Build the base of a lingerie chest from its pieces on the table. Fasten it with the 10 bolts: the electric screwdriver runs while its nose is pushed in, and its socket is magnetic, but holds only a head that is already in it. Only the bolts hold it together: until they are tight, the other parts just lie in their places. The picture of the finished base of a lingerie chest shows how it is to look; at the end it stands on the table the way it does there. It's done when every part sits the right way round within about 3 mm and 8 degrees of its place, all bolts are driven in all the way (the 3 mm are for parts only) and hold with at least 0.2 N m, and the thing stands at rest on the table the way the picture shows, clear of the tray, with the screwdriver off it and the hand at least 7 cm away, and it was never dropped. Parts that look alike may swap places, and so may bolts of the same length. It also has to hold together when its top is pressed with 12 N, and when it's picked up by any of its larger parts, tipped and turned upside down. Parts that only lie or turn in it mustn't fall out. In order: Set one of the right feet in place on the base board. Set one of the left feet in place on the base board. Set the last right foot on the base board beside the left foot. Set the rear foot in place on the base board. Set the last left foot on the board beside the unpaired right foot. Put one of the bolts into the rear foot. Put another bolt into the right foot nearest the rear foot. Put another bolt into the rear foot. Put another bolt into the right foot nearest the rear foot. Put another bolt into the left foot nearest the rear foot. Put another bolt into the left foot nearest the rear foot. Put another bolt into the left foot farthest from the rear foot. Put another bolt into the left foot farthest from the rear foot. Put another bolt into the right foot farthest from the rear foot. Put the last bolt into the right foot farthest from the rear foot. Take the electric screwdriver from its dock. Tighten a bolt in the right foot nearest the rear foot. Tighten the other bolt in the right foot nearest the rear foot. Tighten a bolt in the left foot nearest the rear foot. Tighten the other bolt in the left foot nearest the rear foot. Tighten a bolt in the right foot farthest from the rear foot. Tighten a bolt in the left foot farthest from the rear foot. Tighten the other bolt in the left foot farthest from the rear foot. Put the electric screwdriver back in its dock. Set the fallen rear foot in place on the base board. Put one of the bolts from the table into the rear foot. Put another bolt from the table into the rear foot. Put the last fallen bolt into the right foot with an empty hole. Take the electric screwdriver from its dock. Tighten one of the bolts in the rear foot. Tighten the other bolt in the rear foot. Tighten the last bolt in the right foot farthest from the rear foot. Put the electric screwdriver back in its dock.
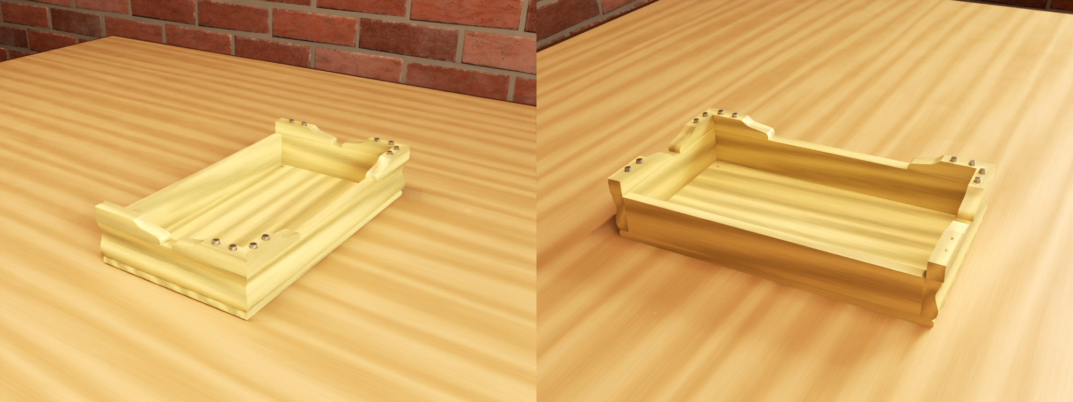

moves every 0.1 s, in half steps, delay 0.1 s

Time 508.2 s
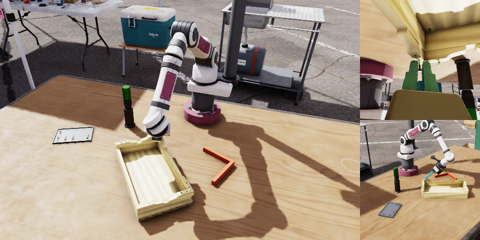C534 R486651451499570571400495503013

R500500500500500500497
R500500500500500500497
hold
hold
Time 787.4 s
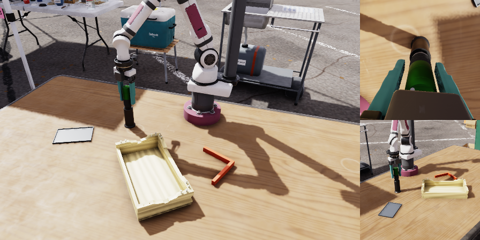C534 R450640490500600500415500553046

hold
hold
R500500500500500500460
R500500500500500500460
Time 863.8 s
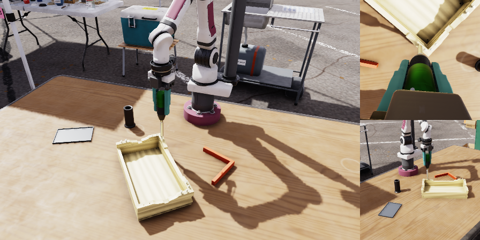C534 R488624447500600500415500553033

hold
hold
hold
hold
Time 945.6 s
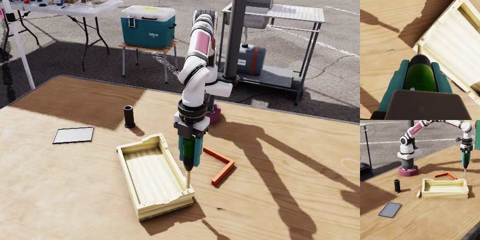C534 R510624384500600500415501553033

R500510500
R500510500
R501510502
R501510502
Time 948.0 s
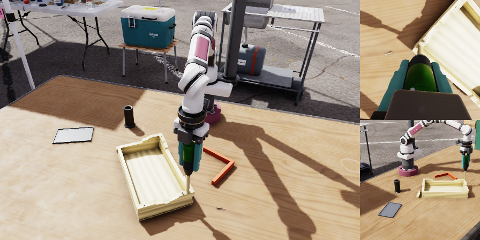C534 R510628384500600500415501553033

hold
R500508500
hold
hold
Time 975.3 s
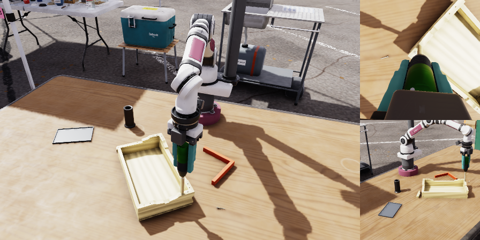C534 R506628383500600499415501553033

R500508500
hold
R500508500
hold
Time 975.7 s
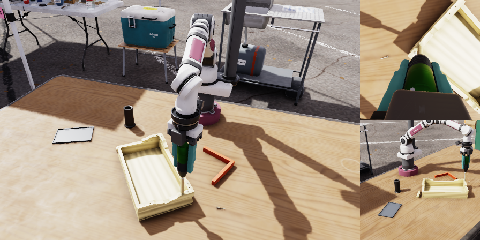C534 R506628383500600499415501553033

R500508500
hold
R500508500
hold
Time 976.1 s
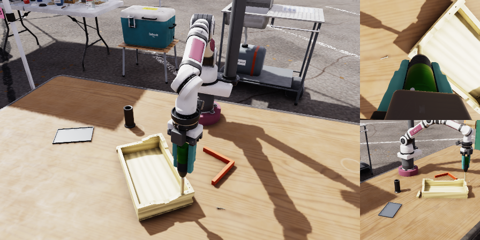C534 R506629383500600499415501553033

R500508500
hold
R500508500
hold
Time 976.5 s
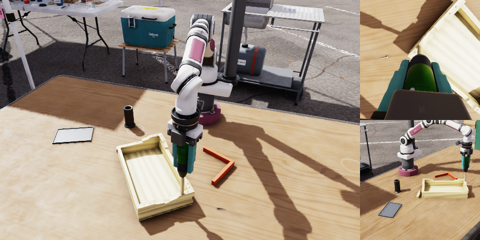C534 R506629383500600499415501553033

R500508500
hold
R500508500
hold
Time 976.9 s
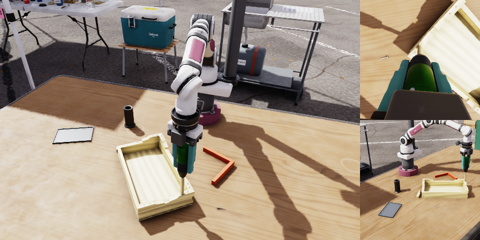C534 R506629383500600499415501553033

R500508500
hold
R500508500
hold
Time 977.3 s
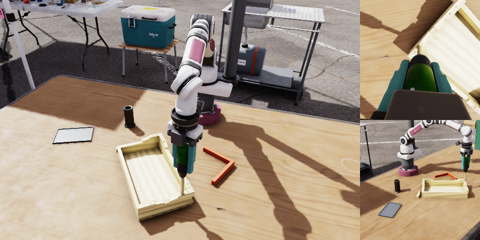C534 R506629383500600499415501553033

R500508500
hold
R500508500
hold
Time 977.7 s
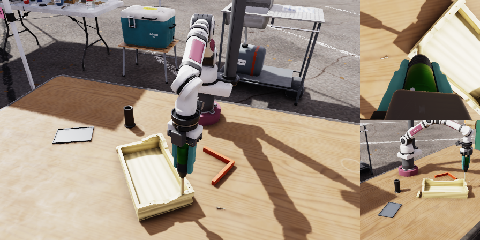C534 R506629383500600499415501553033

R500508500
hold
R500508500
hold
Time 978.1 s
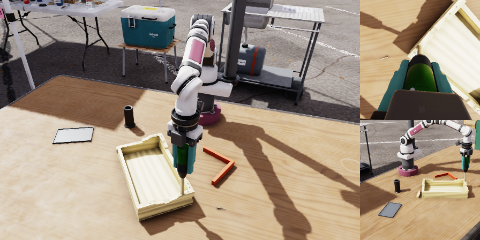C534 R506629383500600499415501553033

R500508500
hold
R500508500
hold
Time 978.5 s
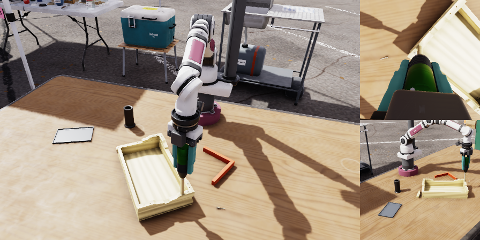C534 R506630383500600499415501552033

hold
R500508500
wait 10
R500506500
R500504500
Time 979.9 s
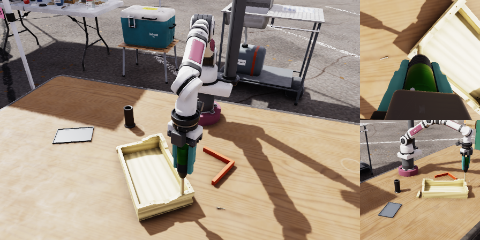C534 R506630383500600499415501553033

R496502501497500497500
R495502504495500493500
R491504505494500489500
R489506506493500486500
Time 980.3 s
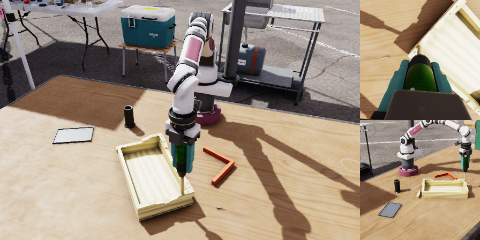C534 R506629384503600497415504553033

R486504509490500485500
R486506509489500483500
R485506510489500483500
R485508510489500483500
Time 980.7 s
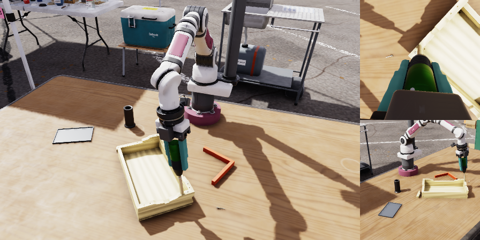C534 R503629385516598489417519552033

R486508509490500485500
R488508509493500486500
R489508506494500489500
R491508505495502491500
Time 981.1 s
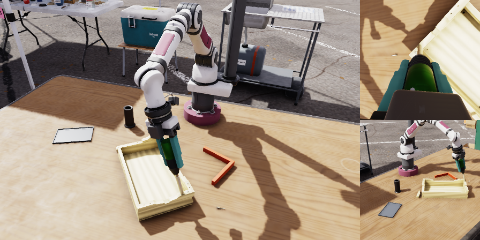C534 R500630387527595482419532550033

R495504504
R499498503500500500500
R504490499504500505500
R505482496505500509500
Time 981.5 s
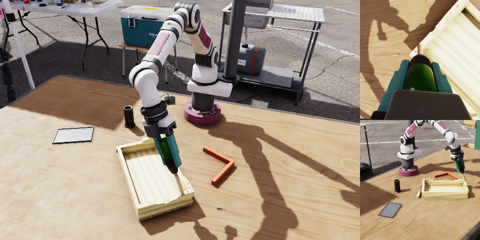C534 R499630388529594480421535549033

R502474499
R495472504
R482466513501500502500
R466458523503500503500
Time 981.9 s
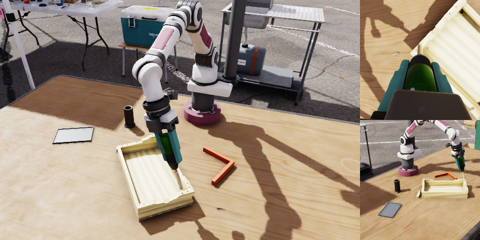C534 R499625388526595482419531550033

R448454539504500505500
R434454551504500505500
R427462562504500505500
R423468569505500507500
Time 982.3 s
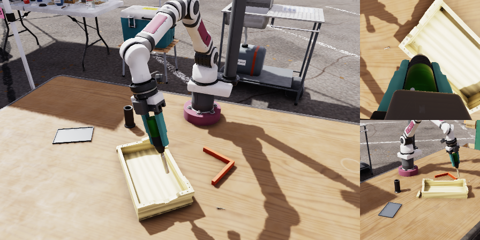C534 R488616396523596484418528551033

R423474574505500509500
R424480577507500508500
R428484582507500506500
R432486587505500507500
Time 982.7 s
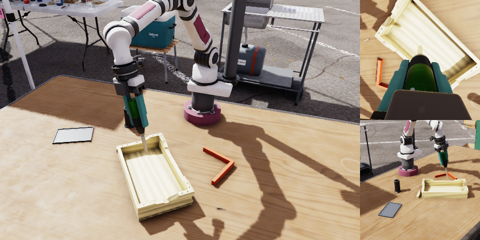C534 R473611412518597487417522552033

R438488592505500509500
R442488596507498508500
R449492598507498506500
R454494599507500506500
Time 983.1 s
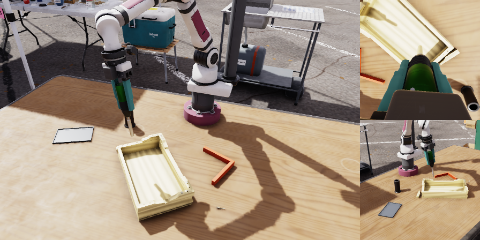C534 R461609430514599490416517552033

R459496601507500508500
R462498604507500508500
R469502606507500506500
R476502607507500506500
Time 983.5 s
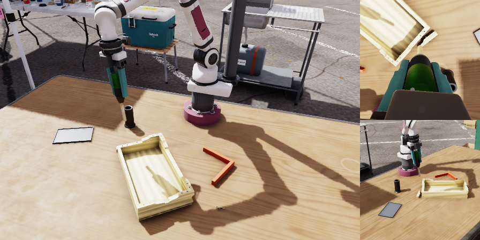C534 R453609451509599493416511552033

R482504607507500506500
R489508607507500506500
R494514605507500506500
R499520599507500506500
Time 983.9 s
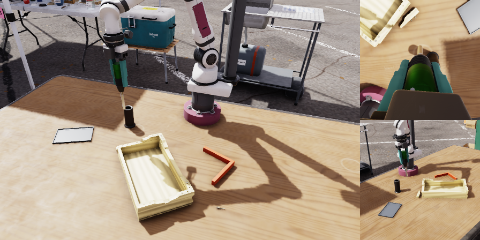C534 R450610473504600496415506553033

R501524583507500506500
R503528565
R505526543503500503500
R505520526
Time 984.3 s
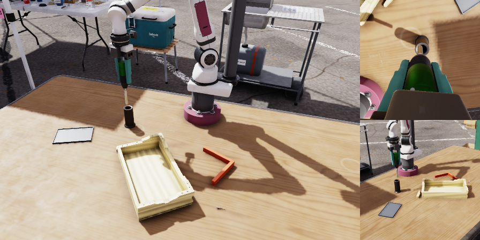C534 R450616488501600498415502553033

R502510510
hold
hold
R500498500501500502500
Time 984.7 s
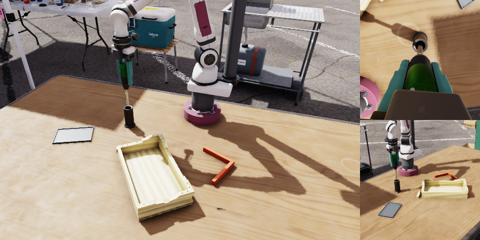C534 R451618490500600499415501553033

hold
hold
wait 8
R501504502
R501512502
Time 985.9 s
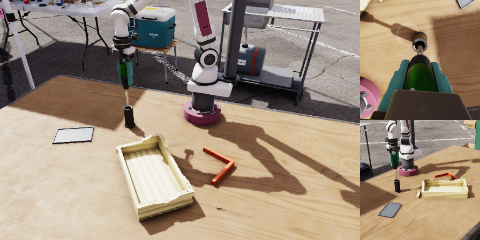C534 R451618490499600499415500553033

R500524500
R502536499
R500546500
R501550502
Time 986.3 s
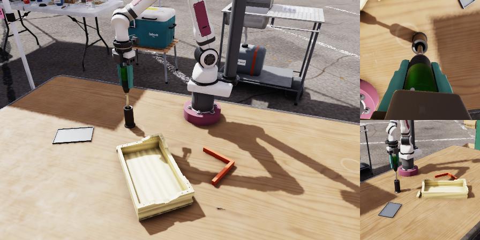C534 R451623490500600499415500553033

R501552502
R500554500
R500548500
R500540500
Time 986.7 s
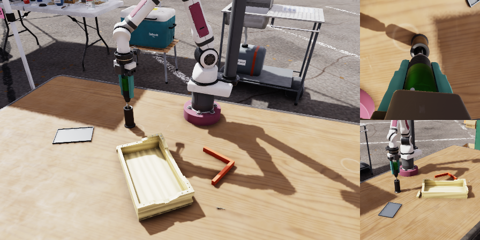C534 R451634490500600499415500553033

R502528499
R502520499
R500512500
R500506500
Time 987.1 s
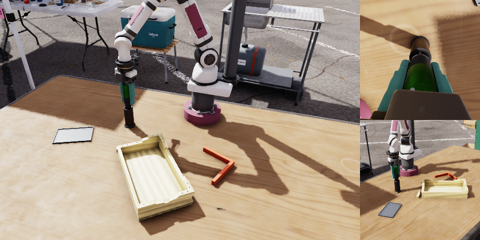C534 R451641490499600499415500553033

R501502502
hold
hold
hold
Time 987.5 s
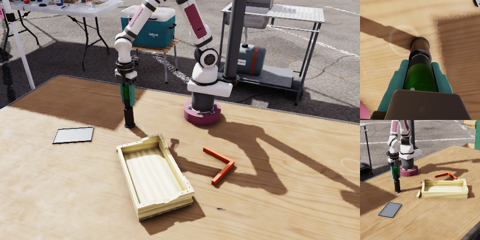C534 R451642490499600499415500553033

hold
R501502502502500499519
hold
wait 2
R500498500
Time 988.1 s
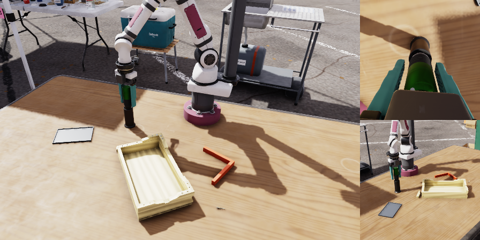C534 R451642490499600499415500553052

R500488500
R500474500
R500456500
R500442500
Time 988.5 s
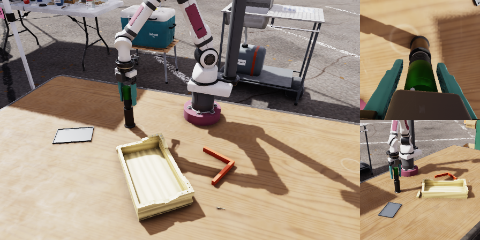C534 R451640490499600499415500553052

R502430499
R500424500
R502428499
R502434499
